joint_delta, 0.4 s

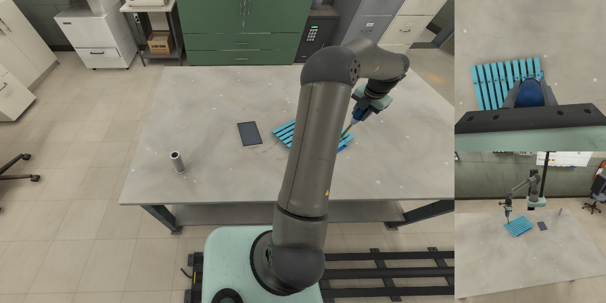R joints 5 45 -53 83 37 55 -1, 533 -402 170, 13 -23 -96, -87 -49 0, 33. Torso joints 434. Base. Camera 4 149 674, 57 -1 -82, -2 -100 0

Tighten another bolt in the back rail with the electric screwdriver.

R502503502501502498499490
